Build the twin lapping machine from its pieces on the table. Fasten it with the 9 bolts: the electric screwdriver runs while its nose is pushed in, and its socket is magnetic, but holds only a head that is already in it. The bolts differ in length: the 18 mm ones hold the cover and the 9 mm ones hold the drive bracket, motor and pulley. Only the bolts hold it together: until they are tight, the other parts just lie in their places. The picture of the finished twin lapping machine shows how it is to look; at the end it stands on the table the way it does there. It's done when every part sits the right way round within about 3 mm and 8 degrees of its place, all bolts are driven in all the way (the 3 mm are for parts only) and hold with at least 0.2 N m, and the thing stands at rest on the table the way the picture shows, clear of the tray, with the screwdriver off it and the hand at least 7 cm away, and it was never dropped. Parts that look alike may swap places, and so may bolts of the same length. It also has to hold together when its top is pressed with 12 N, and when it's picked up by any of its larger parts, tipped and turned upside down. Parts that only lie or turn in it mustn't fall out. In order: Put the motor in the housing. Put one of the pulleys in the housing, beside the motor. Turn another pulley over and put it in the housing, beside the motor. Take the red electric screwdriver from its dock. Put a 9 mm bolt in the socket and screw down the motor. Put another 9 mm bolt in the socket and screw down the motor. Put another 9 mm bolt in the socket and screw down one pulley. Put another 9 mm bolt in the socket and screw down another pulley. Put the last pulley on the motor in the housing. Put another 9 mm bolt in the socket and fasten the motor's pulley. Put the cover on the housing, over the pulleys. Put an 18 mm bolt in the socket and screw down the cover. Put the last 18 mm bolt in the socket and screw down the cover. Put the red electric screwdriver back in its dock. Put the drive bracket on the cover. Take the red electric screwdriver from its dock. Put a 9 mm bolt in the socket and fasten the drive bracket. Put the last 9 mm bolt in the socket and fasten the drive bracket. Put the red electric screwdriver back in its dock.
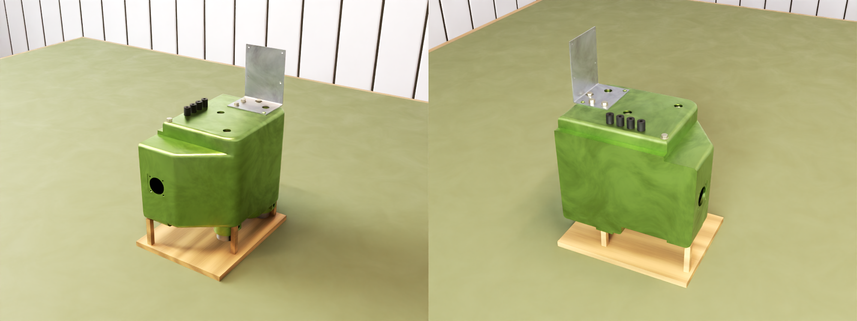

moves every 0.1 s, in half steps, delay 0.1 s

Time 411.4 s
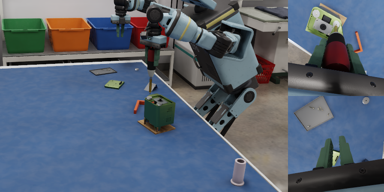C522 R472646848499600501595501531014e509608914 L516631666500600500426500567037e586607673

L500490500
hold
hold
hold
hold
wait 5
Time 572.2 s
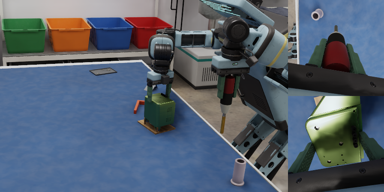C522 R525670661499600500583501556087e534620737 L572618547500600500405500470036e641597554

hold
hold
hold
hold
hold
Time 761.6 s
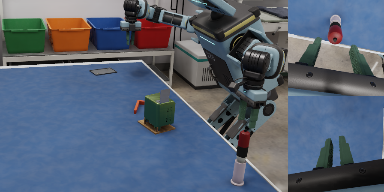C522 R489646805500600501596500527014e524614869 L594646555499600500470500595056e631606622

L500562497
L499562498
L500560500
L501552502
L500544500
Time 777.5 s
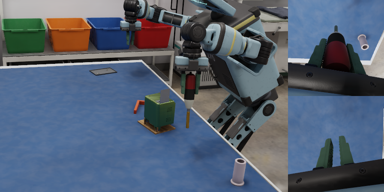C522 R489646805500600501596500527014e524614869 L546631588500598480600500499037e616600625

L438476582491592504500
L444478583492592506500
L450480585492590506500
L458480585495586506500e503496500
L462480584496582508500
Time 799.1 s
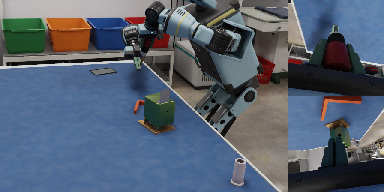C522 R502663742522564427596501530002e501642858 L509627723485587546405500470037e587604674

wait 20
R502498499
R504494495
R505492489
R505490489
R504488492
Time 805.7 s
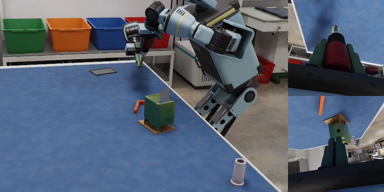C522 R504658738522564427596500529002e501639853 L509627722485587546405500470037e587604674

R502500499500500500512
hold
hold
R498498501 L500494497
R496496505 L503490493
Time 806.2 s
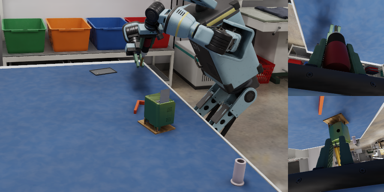C522 R504657738522564427596500529014e501639853 L509627723485587546405500470037e587604674

R495494514 L507484485497500500500
R492490526502502499500 L512480469494500499500
R484490539506506495500 L518478450490500497500
R473498552513512491500 L524478431486500495500
R464510563519518486500 L529476417484500494500
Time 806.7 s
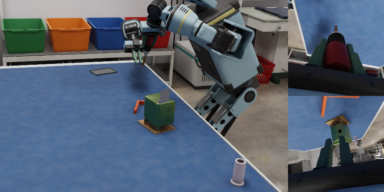C522 R502656744521566428596498527014e499638858 L512624716486589543405500470037e589603674

R455524574526524481500 L534478407481500494500e522482496
R448534582531530478503 L535480401478500494500
R444534587531534478500 L535480398475500493500
R443532588530536481500 L537480397477500492500
R442532587530536481500 L537480397478500494500
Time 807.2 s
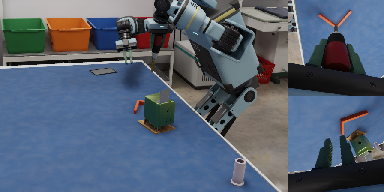C522 R487663767517579442597476495017e498635871 L522617687492597522405499470037e594599673

R442534584532538482500e499480536 L535482401478500494500e516482501
R444534583531538485500 L533484405477500492500e518470504
R443532585528540487504 L528490416478502494500e515474504
R443534585529540489500 L522504435485502496500
R442536584529542489500 L514522455490500497500
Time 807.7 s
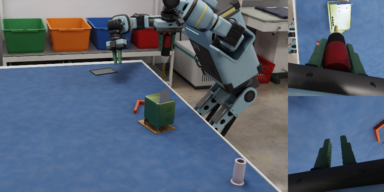C522 R473671788512590458584468457019e498630881 L530614663498600505404499471037e598594673

R442532581527542493500 L507538475493500497500
R444532583526542496500 L503546490
R442534587526544496500 L500544497
R440536585525544497505 L499536498
R440534585524544500500 L497524500
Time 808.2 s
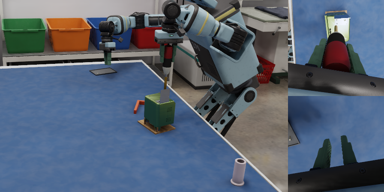C522 R457680812506598479556479420021e499629886 L532624657500600499404499471037e601599671

R444532580524542502500 L498510501
R451534569522538504500 L501502502
R460536554517530503500
R472536537511520502500 L500498500
R485532523507512503500
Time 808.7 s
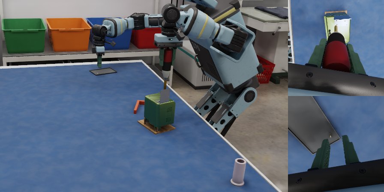C522 R443691833501600499520499402026e499629886 L531628657500600500404499471037e602600671

R493522510
R500512503
R502506499
hold
hold
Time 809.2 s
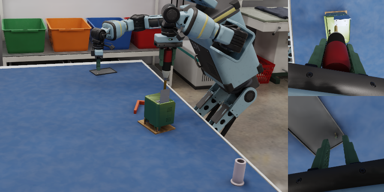C522 R441695835500600501517501401026e499632885 L531628657500600500404500471037e602600671

hold
hold
hold
hold
hold
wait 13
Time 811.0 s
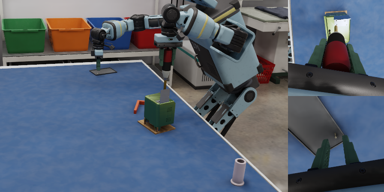C522 R441695835500600501517501402026e499632885 L531628657500600500404500471037e602600671

hold
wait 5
L500500500
L500504500
L500508500
L499508498
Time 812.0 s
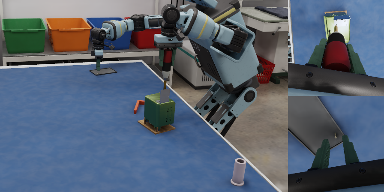C522 R441695835500600501517501402026e499632885 L531629656500600500404499471037e602601671

L497506500
L498506501
L500504500
L500504500
L500502500
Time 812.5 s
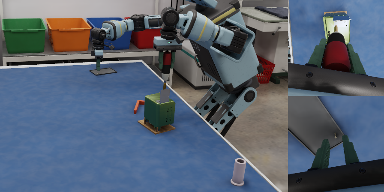C522 R441695835500600501517501402026e499632885 L531632656500600500404499471037e602601670

L498502501
hold
L500498500
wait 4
L500498500
L500504500
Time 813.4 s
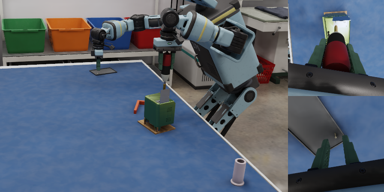C522 R441695835500600501517501402026e499632885 L531632656500600500404500471037e602602670

L500510503
L500510503
L500510500
L500510500
L500512500
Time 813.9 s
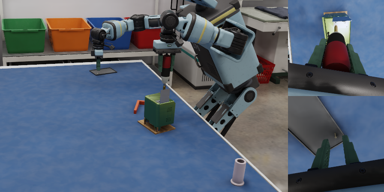C522 R441695835500600501517501402026e499632885 L531635656500600500404500471037e603603670

hold
hold
L499510498
hold
hold
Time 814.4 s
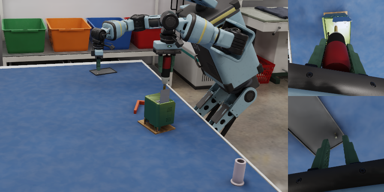C522 R441695835500600501517501402026e499632885 L531636656500600499404500471037e603603670

hold
hold
hold
hold
L500510500
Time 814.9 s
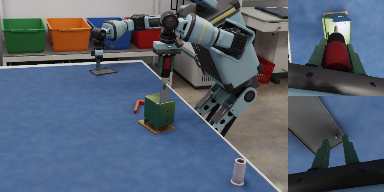C522 R441695835500600501517501402026e499632885 L531636656500600499404500471037e603603670

L500512500
hold
hold
hold
R500502500500502500494 L499512498
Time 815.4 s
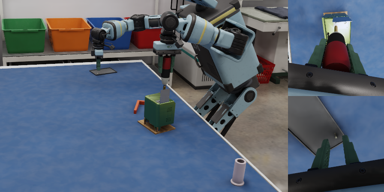C522 R441695835500600501517501402026e499632885 L531636656500600499404499471037e603603670

R498504501
R497510500500500500494
R499514498
R500518500500500500495
R498516501 L500512500
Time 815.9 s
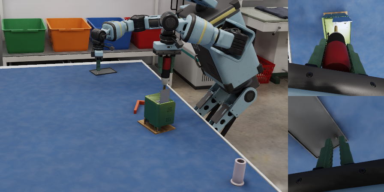C522 R441697836500600501517501401014e499633885 L531636656500600499404500471037e603604670

R499512498500500500497
hold
hold
hold
hold
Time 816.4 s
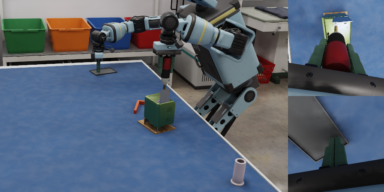C522 R441700835500600501517501401000e499634884 L531637656500600499404499471037e603604670

hold
R498502501
R500506500 L499512498
R499508498500498500500
R499508498
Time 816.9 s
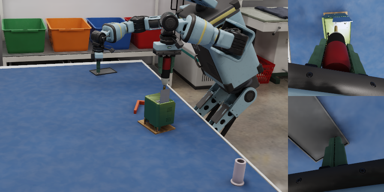C522 R441700836500600501517501401000e499634885 L531637656500600499405499470037e603604670

R499508498
R500508500
R500500500
hold
hold
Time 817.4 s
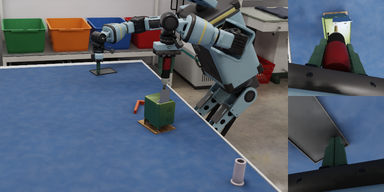C522 R441701836500600501518501402000e499634884 L531637656500600499404499471037e603604670

hold
hold
hold
hold
R499502498
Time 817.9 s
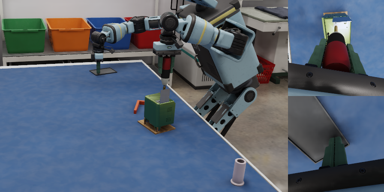C522 R441701836500600501518501402000e499634884 L531637656500600499404500471037e603604670

hold
R497504500
R491504501
R486504505
R485504506
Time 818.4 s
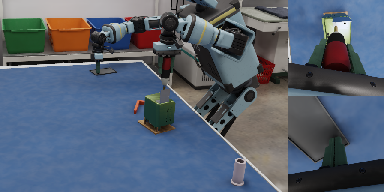C522 R440701836500600500518500402000e499634884 L531637656500600499404499471037e603604670

R486504505
R486504505
R488502504
R494500502
R502494499500500500507
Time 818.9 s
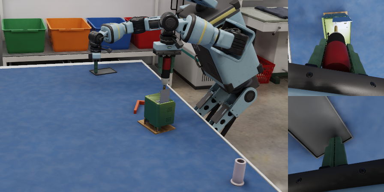C522 R437701837500600500518500402000e499634881 L531637656500600499404499471037e603604670

R510490497
R515490497501500502507
R515492497
R512496496
hold
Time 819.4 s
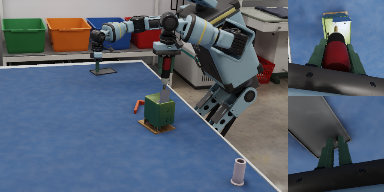C522 R439699837499600501518501402010e499633885 L531637656500600499404499471037e603604670

hold
hold
hold
hold
hold
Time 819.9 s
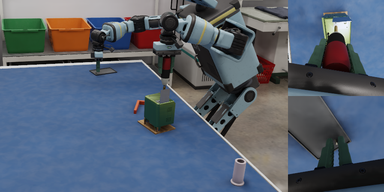C522 R441699837499600501518501402010e499633885 L531637656500600499404500471037e603604670

hold
hold
hold
hold
hold
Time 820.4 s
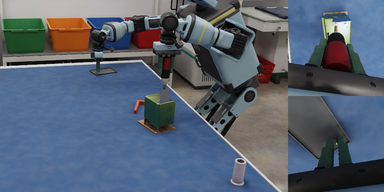C522 R441699837499600501518501402010e499633885 L531637656500600499404500471037e603604670

R499500498500500500503
R500502500500494500500
R498504501500488500496
R498508504500480500500
R500510503500472500500
